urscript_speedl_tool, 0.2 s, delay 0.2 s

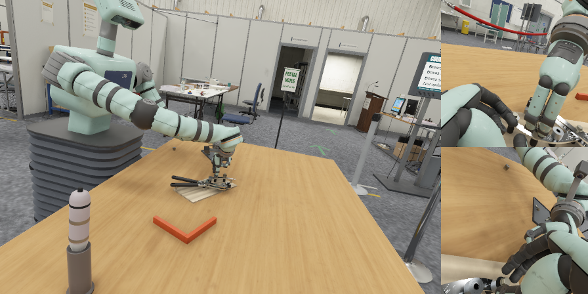R 39 400 925, 0 100 0, -14 0 99, 13, tips 13 27 105, 20 52 106, 5 52 105. L 43 395 974, -39 50 -77, -89 0 45, 5, tips 15 -27 90, 15 -52 92, 5 -36 62. Base. Camera 449, 4 30 95, 99 -14 0

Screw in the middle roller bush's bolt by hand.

speedl(in_tool([0.000, 0.000, 0.000, 0.00, 0.00, 0.00]), a=5) # right
rq_move(249) # right
set_thumb([0.000, 0.013, -0.009]) # right
set_index([0.000, 0.000, 0.000]) # right
set_middle([0.000, 0.014, -0.004]) # right
speedl(in_tool([0.000, 0.000, 0.000, 0.00, 0.00, 0.00]), a=5) # left
rq_move(242) # left
set_thumb([0.000, 0.000, 0.000]) # left
set_index([0.000, 0.000, 0.000]) # left
set_middle([0.000, 0.000, 0.000]) # left
set_base([0.000, 0.000, 0.00])
